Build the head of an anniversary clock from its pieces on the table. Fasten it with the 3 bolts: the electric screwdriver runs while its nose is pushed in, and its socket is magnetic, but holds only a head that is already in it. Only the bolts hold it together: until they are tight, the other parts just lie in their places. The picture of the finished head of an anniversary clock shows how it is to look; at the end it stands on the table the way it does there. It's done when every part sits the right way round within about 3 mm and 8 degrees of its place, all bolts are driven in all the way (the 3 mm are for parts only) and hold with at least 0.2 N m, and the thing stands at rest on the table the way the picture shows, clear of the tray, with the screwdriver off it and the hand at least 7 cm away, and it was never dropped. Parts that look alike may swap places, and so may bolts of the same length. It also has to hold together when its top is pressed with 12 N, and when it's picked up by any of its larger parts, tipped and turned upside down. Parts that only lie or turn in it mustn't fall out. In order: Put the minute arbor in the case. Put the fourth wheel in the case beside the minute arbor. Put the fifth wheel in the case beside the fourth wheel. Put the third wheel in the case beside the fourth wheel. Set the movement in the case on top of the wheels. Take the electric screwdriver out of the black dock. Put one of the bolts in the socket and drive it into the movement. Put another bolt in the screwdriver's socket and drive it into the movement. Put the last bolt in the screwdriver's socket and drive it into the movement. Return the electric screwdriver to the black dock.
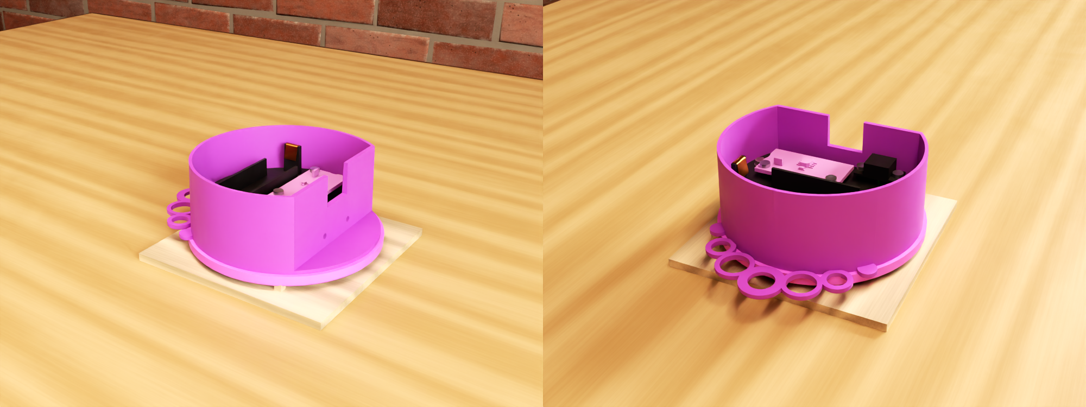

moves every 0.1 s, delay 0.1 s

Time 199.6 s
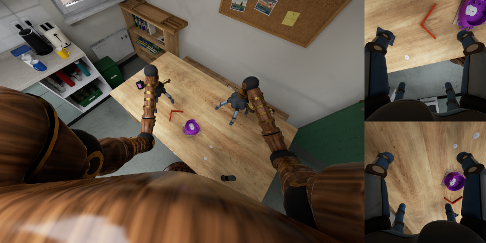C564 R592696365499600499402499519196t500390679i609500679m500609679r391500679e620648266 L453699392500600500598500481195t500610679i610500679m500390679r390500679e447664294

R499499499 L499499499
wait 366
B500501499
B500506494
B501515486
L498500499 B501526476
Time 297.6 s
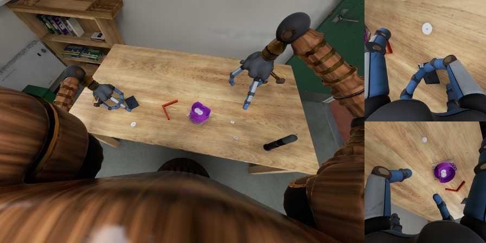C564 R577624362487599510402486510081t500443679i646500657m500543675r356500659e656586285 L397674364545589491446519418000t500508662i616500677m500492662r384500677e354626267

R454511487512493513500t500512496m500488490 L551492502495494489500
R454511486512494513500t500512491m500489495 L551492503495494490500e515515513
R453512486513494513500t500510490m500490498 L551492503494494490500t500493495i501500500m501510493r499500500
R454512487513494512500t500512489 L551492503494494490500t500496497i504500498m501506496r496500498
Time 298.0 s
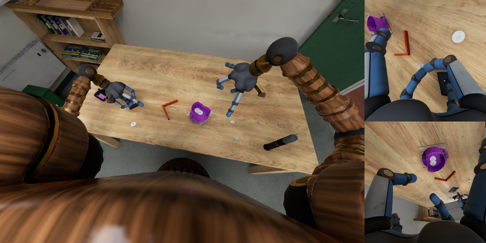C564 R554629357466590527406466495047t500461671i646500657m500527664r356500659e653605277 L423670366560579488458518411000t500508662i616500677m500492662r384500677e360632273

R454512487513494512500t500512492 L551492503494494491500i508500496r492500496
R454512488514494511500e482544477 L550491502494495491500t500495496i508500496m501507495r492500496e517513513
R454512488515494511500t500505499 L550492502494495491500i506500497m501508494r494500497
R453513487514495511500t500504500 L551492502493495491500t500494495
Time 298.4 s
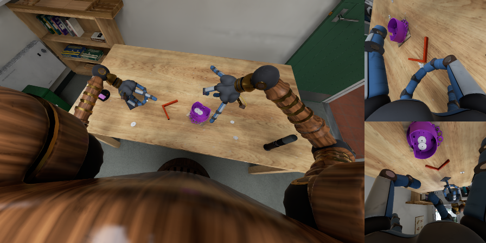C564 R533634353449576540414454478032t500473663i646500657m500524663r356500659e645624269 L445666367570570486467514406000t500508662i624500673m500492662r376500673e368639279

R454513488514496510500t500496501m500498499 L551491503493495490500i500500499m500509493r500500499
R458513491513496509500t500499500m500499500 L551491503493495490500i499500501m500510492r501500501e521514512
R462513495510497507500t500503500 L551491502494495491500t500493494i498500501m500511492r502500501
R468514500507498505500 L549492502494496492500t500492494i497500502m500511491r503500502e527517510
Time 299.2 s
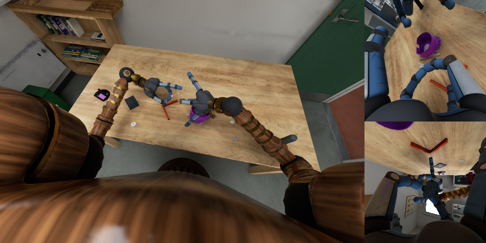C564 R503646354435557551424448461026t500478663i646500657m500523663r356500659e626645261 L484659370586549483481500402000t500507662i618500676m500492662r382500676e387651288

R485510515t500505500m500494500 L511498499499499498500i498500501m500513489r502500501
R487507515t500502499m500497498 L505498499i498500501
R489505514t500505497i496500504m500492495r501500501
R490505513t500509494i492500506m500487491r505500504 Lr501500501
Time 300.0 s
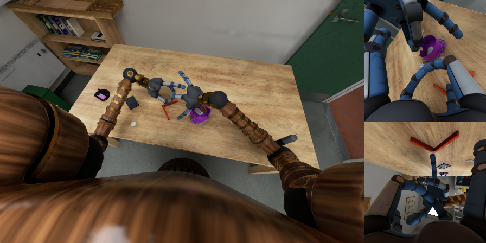C564 R493651365435557550424448461000t500489659i638500664m500508657r362500665e618647271 L487659370587547484482500402000t500507662i616500677m500492662r384500677e388651288

R498500502m500508506
Rt500499501
hold
hold
hold
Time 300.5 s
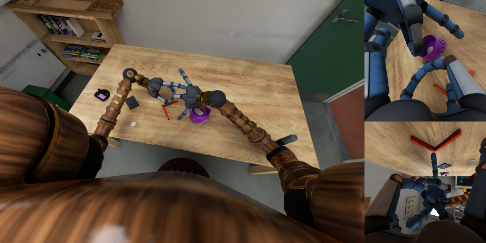C564 R493651366435557551424448461012t500484663i645500658m500516663r354500658e617648272 L487659370587547484482500402000t500507662i616500677m500492662r384500677e388651288

Ri501500500
hold
hold
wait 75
R499500501
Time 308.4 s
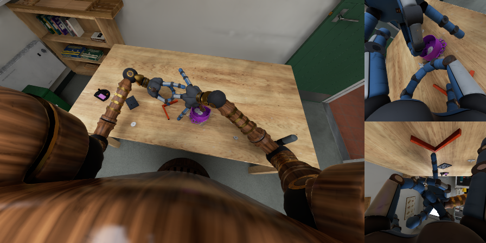C564 R493651366435557551424448461012t500484663i646500657m500516663r354500658e617648272 L487659370587547484482500402000t500507662i616500677m500492662r384500677e388651288

R497502504
R494503506e492502505
R493503507
R495503505
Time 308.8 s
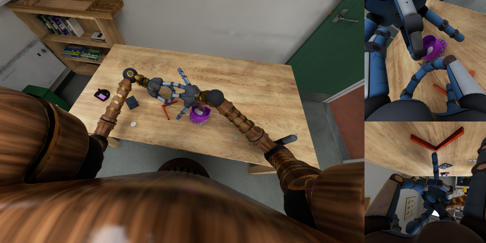C564 R491653369435557550424448461012t500484663i646500657m500516663r354500658e615648273 L487659370587547484482500402000t500507662i616500677m500492662r384500677e388651288

R496502503
R498502501
R499501501
R500500500
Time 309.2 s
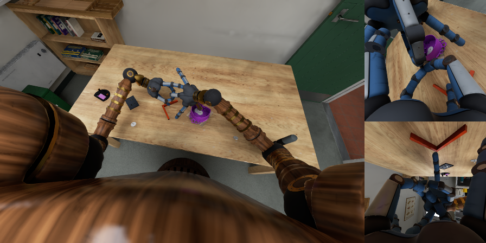C564 R489654371435557551424448461012t500484663i646500657m500516663r354500658e613649275 L487659370587547484482500402000t500507662i616500677m500492662r384500677e388651288

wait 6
Rt500502500m500498500
Rt500505500m500495500
Rt500505500m500495500
Rt500505500m500495500
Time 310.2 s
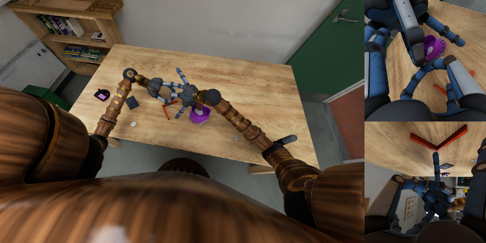C564 R489654371435557551424448461004t500489663i646500657m500512663r354500658e613649275 L487659370587547484482500402000t500507662i616500677m500492662r384500677e388651288

Rt500505500m500495500
Rt500500499m500499499
Rt500501498i498500502m500496497r503500503
Rt500502497i494500505m500496496r507500506
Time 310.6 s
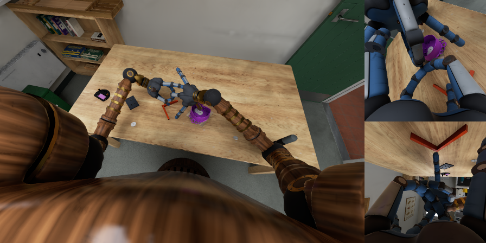C564 R489654371435557551424448461000t500490662i646500658m500509663r354500658e613649275 L487659370587547484482500402000t500507662i616500677m500492662r384500677e388651288

Ri492500506m500497498r507500506
Ri493500506r506500505
Ri492500506r506500504
Ri492500506
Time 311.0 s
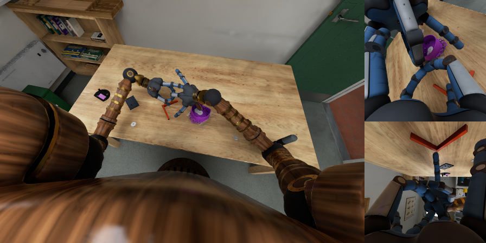C564 R489654371435557551424448461000t500491662i637500665m500509662r363500665e613649275 L487659370587547484482500402000t500507662i616500677m500492662r384500677e388651288

Ri496500503r504500503
Ri497500502r506500504
Lm499513489
Ri499500500r503500502
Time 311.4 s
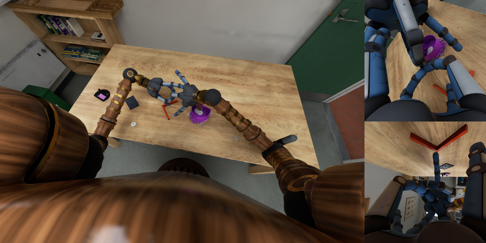C564 R489654371435557551424448461000t500490662i631500669m500509662r370500670e613649275 L487659370587547484482500402000t500507662i616500677m500492662r384500677e388651288

Ri499500500r503500501
Ri498500501
Ri496500502r503500501
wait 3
Lt500492493m499512490
Lt500496497m500506496
Rt500503498 Lt500501500m500500501
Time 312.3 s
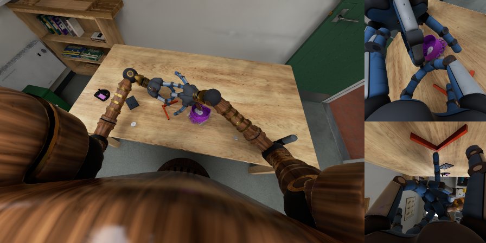C564 R489654371435557551424448461000t500490662i626500672m500509662r374500671e613649275 L487659370587547484482500402000t500507662i616500677m500492662r384500677e388651288

Lm500499500
Lt500502500m500498500
Lt500502500m500497500
Lt500504500m500496500
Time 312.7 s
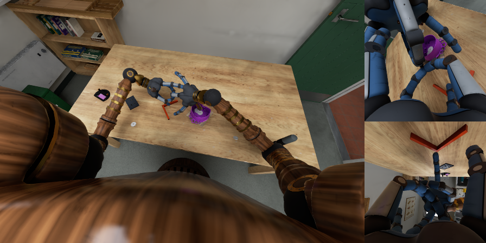C564 R489654371435557551424448461000t500491662i626500672m500509662r374500671e613649275 L487659370587547484482500402000t500509662i616500677m500491663r384500677e388651288

hold
Li502500499r498500499
Lt500501500i515500492m500498500r484500491
Lt500501500i517500491r480500488
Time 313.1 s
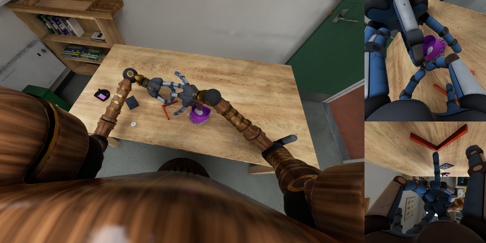C564 R489654371435557551424448461000t500491662i626500672m500509663r374500671e613649275 L487659370587547484482500402005t500512663i616500677m500488662r384500677e388651288

Li515500491r483500490
L501499498i515499490r487500491
L500500499i515499489
L499502499i512500491r495500496
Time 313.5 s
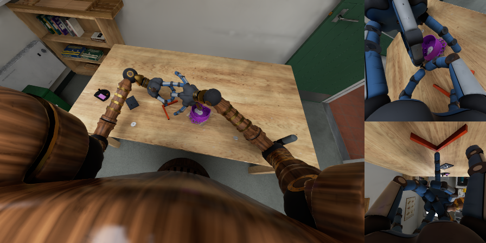C564 R489654371435557551424448461000t500491662i626500672m500509663r374500671e613649275 L487659370587547484481500402007t500513663i636500665m500486662r361500664e389652287

L498505500r496500496
L497509500r496500496
L495511500
L494512500r497500498
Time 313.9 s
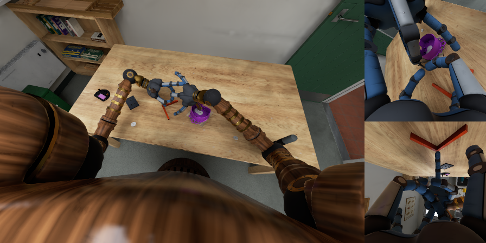C564 R489654371435557551424448461000t500491662i626500672m500509663r374500671e613649275 L486662370587547484482500402007t500513663i645500658m500486662r356500659e389652286

L495508500
L498503499
hold
Lr498500498
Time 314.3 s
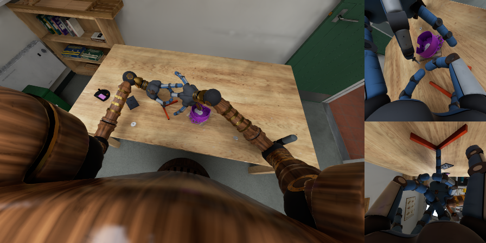C564 R489654371435557551424448461000t500491662i626500672m500509663r374500671e613649275 L484665371587547484482500402007t500513663i645500658m500486662r357500660e389653286

Lr496500496
Lr497500497
Rm501498499 Lr495500496
Lr495500495
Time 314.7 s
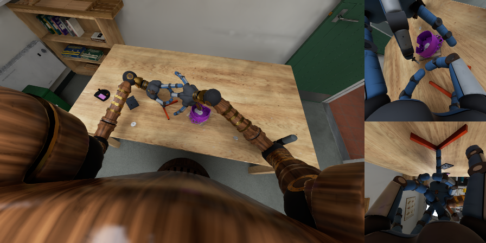C564 R489654371435557551424448461000t500491662i626500672m500509663r374500671e613649275 L484665370586548484482500402007t500513663i645500658m500486662r357500660e389652286

Lr494500495
Lr494500494
Rm500497498
Lr493500493
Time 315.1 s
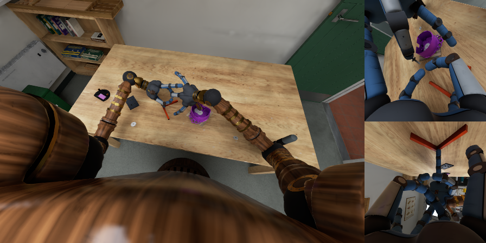C564 R489654371435557551424448461000t500491662i626500672m500509663r374500671e613649275 L484665370586548484482500402007t500513663i645500658m500486662r357500660e389652286

hold
Lr493500492
hold
Lr492501491
hold
Lr491501490
Lr491500490
Lr491500489
Lr491500489
Lr491500488
Lr490500487
Lr489500486
Lr488500485
Lr488500485
Lr491500488
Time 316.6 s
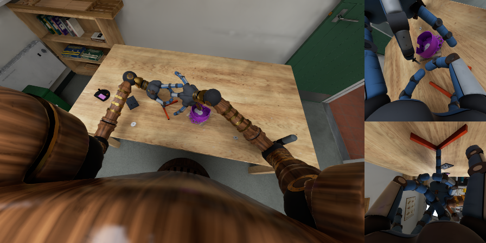C564 R489654371435557551424448461000t500491662i626500672m500509663r374500671e613649275 L484665370586548484481500402007t500513663i645500658m500486662r354500658e389652286

Lr490500487
Lr490500487
Lr490500487
Lr490500487
Lr490500487
Lr490500487
Lr490501487
Lr490501487
Lr490500487
Lr490500487
Lr490500487
Lr490500487
Lr490500487
Lr490500487
Lr490500487
Rm500496497 Lr490500487
Lr490500487
Lr490500487
Lr490500487
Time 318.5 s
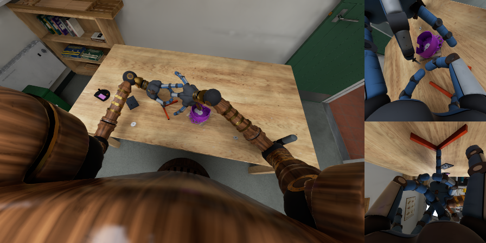C564 R489654371435557551424448461000t500491662i626500672m500509663r374500671e613649275 L484665370586548484481500402007t500513663i645500658m500486662r354500657e389652286

Rt500502499 Lr490500487
Lr490500487
Lr490500487
Lr490500487
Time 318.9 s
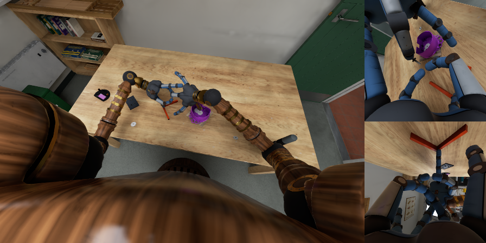C564 R489654371435557551424448461000t500491663i626500672m500509663r374500671e613649275 L484665370586548484481500402007t500513663i645500658m500486662r354500657e389652286

Lr490500487
Lr490500487
Lr490500487
Lr490500487
Lr490500487
Lr490500487
Lr490500487
Lr490500487
Lr490500487
Lr490500487
Lr490500487
Lr490500487
Rt500503498 Lr490500487
Lr490500487
Lr490500487
Lr490500487
Lr490500487
Lr490500487
Lr490500487
Lr490500487
Lr490500487
Lr490500487
Lr490500487
Lr490500487
Lr490500487
Lr490500487
Lr490500487
Lr490500487
Lr490500487
Lr490500487
Lr490500487
Lr490500487
Lr490500487
Lr490500487
Lr490500487
Lr490500487
Lr490500487
Lr490500487
Lr490500487
Rm499497498 Lr490499487
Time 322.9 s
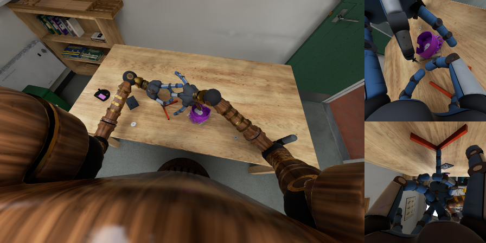C564 R489654371435557551424448461000t500491663i626500672m500509663r374500671e613649275 L484665370586548484481500402007t500513663i645500658m500486662r354500657e389652286

Lr490499487
Lr490500487
Lr490500487
Rm500496497 Lr490500487
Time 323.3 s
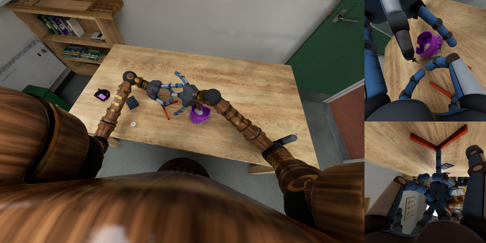C564 R489654371435557551424448461000t500491663i626500672m500509663r374500671e613649275 L484665370586548484482500402007t500513663i645500658m500486662r353500657e389652286

Lr490500487
Lr490500487
Lr490500487
Lr490500487
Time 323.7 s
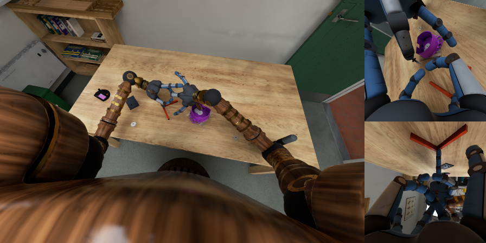C564 R489654371435557551424448461000t500491662i626500672m500509663r374500671e613649275 L484665370586548484481500402007t500513663i645500658m500486662r353500657e389652286

Lr490500487
Lr490500487
Lr490500487
Lr490500487
Rt500502498 Lr490500487
Lr490500487
Lr490501487
Lr490501487
Lr490501487
Lr490500487
Lr490500487
Lr490500487
Lr490500487
Lr490500487
Lr490500487
Lr490500487
Lr490500487
Lr490500487
Lr490500487
Lr490500487
Lr490500487
Rm501496497 Lr490500487
Lr490500487
Lr490500487
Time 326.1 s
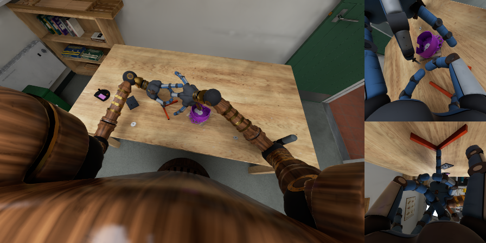C564 R489654371435557551424448461000t500491662i626500672m500509663r374500671e613649275 L484665370586548484481500402007t500513663i645500658m500486662r353500657e389652286

Rm500496497 Lr490500487
Lr490500487
Lr490500487
Lr490500487
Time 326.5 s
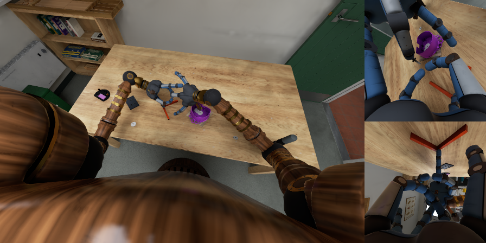C564 R489654371435557551424448461000t500491662i626500672m500509663r374500671e613649275 L484665370586548484481500402007t500513663i645500658m500486662r353500657e389652286

Lr490500487
Lr490500487
Lr490500487
Lr490500487
Lr490500487
Lr490500487
Lr490500487
Lr490500487
Lr490500487
Lr490500487
Lr490500487
Lr490500487
L499500499r490500487
L497499500r490500487
L494496500r490500487
L490493500r491500487
R503500498499501500500 L485490501r498500497
